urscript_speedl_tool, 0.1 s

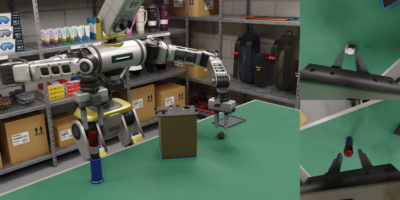R -214 442 1166, 0 100 0, 80 0 60, 48. L 298 598 1497, 0 100 0, -80 0 60, 33. Base. Camera 1420, -1 30 95, 100 4 0

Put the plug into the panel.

speedl(in_tool([0.097, 0.070, -0.119, 0.00, -0.02, -0.11]), a=5) # right
rq_move(143) # right
speedl(in_tool([0.000, 0.004, 0.015, 0.00, 0.00, 0.00]), a=5) # left
rq_move(179) # left
set_base([0.000, 0.000, 0.00])
